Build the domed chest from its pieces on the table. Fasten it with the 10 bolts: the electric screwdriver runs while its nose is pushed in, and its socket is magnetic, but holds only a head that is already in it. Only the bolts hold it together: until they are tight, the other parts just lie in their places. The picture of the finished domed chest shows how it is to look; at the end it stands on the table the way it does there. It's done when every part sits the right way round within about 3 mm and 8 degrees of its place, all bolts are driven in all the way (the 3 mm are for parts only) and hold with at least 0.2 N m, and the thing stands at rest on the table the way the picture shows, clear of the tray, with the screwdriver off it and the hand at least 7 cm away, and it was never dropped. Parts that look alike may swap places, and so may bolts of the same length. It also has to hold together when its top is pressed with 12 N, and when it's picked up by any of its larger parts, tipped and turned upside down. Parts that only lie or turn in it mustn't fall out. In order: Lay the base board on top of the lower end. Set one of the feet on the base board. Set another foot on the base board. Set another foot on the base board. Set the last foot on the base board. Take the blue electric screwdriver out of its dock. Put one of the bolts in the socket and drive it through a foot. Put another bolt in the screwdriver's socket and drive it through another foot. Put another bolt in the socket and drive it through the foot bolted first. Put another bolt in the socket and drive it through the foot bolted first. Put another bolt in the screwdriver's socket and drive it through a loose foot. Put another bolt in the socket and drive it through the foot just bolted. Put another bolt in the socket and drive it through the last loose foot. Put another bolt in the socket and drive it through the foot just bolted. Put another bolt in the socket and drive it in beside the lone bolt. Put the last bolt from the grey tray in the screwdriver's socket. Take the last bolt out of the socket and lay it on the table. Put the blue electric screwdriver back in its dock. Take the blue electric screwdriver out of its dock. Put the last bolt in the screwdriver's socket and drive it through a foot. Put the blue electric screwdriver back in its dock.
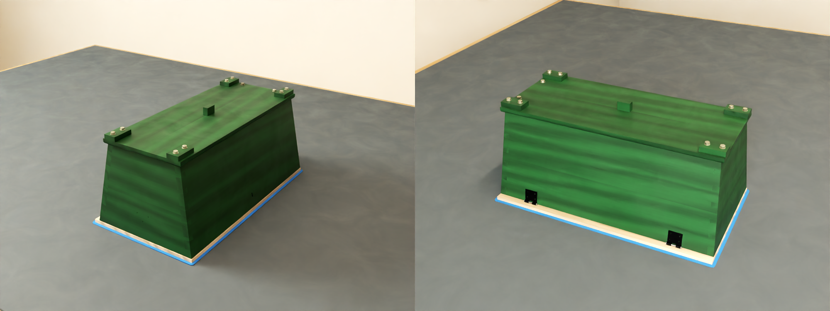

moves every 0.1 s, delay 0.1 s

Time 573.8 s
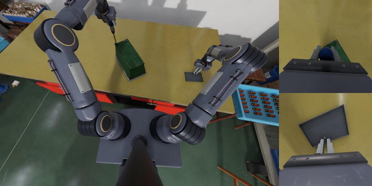C567 R620673375500600500405500532009e595569316 L449604428505587548599501487035e430553323

R498502494 L500502496
R498503496 L501501497
R499505498 L500501499
R500505499 L500501499
R500503500 L499501499
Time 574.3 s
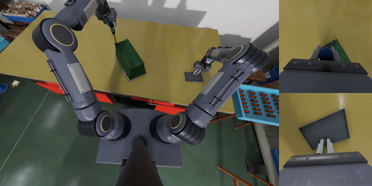C567 R620675373500600500405500532009e595569316 L450606427505587548599501487035e430553322

R500501500 L500500499
L500500499
R500500499 L500500499
L499500499
L499500499
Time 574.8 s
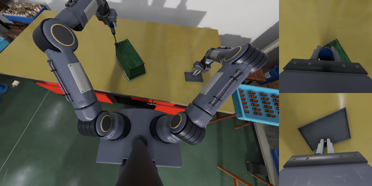C567 R620677374500600500405500532009e595570316 L450607427506587548599501487035e430553322

R499499499 L499500499
hold
L499500499
hold
hold
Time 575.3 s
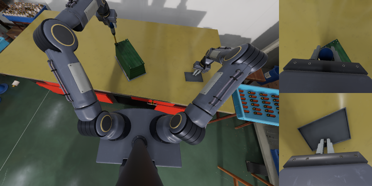C567 R620677374500600500405500532009e595570316 L449608427506587548599501487035e430553323

hold
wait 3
L500499498
hold
hold
hold
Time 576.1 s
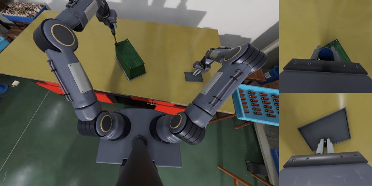C567 R620677374500600500405500532009e595570316 L450608427506587548599501487035e430553323

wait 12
L499499499
L499500499
L499501499
hold
L499500498
L500500498
hold
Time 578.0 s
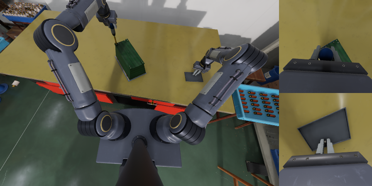C567 R620677374500600500405500532009e595570316 L449609427506587548599501487035e430554323

hold
hold
L499499499
hold
hold
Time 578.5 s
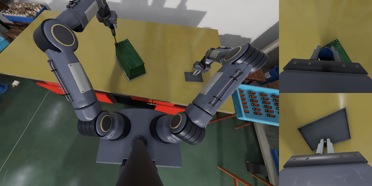C567 R620677374500600500405500532009e595570316 L450609428506587548599501487035e430554323

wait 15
L500500499
L500503499
L499505499
L499506499
L499505499
L499505499
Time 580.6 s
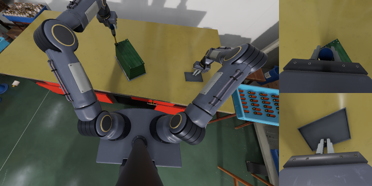C567 R620677374500600500405500532009e595570317 L449610428506587548599501487035e430554323

L499506499
hold
hold
hold
hold
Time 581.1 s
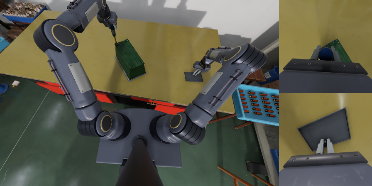C567 R620677374500600500405500532009e595570317 L449610428506587549599501487035e429554323

hold
L499506499
hold
L499506499
hold
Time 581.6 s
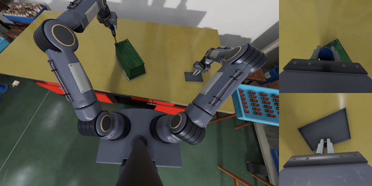C567 R620677374500600500405500532009e595570317 L449610428506587549599501487035e429554323

L499506499
L499507499
hold
R500499499500500500497
hold
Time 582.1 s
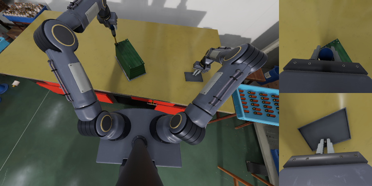C567 R620677374500600500405500532009e595570317 L449611428505587549599501487035e429554323

hold
L499507499
hold
R499499498
R498499497
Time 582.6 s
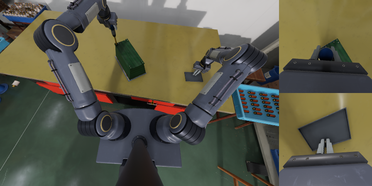C567 R620677374500600500405500532006e595570317 L449611428505587549599501487035e429554323

R498499495
R497498494 L499507499
R498499494
R498499496500500500504
hold
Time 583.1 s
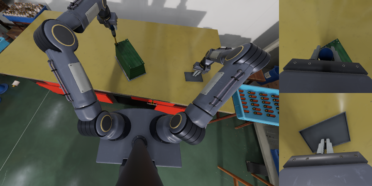C567 R619677372500600500405500532006e595568316 L449611428505587549599501487035e429554323

hold
L499507499
hold
R500499501
R500499502
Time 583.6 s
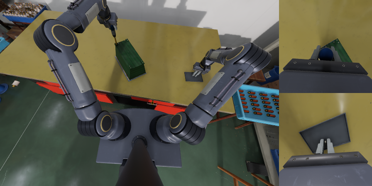C567 R619677371500600500405500532010e595568315 L449611428505587549599501487035e429554323

R501499504
R502498506 L499507499
R501499505
R500501503
hold
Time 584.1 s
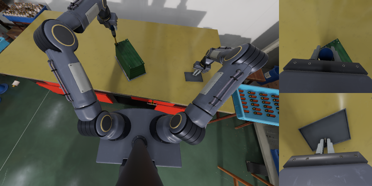C567 R620677373500600500405500532010e595570316 L449611428505587549599501487035e429554323

hold
L500507499
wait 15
R499499499500500500490
hold
hold
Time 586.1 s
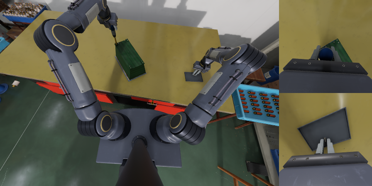C567 R620677374500600500405500532010e595570317 L450611428505587549599501487036e429554323

hold
R500498500
R499492500
R495484499500502501500
R487474497500505505500
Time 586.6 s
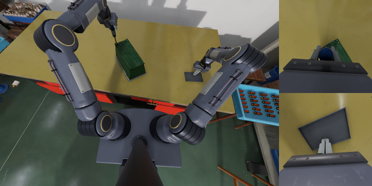C567 R620676374500600500405500532002e595569317 L449611428505587549599501487036e429554323

R477467495500509510500
R464468494499514516500
R453471492497518521500
R448474490495519523500
R446476490494520524500
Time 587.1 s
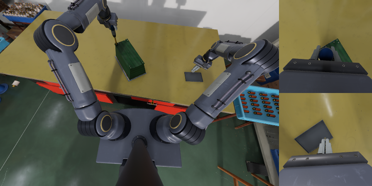C567 R605661371478598501416481551002e595560310 L450611428505587549599501487036e429554323

R446476490492520525500
R446476490491519525500
R446475490489517525500
R447474490488516525500
R446475490486515525500
